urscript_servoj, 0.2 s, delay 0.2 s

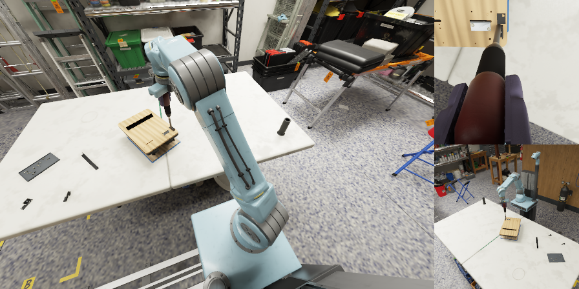R joints -25 34 -16 71 -9 84 122, 632 176 281, 7 11 -99, 66 -75 -3, 34. Torso joints 451. Base. Camera 11 159 672, 59 -21 -78, -34 -94 0
servoj([-0.4338, 0.6014, -0.2859, 1.2473, -0.1543, 1.4604, 2.1294])
rq_move(135)
set_torso([0.451])
set_base([0.000, 0.000, 0.0000])

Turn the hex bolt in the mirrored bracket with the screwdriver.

servoj([-0.4085, 0.6080, -0.2598, 1.2351, -0.1504, 1.4745, 2.0504])
rq_move(166)
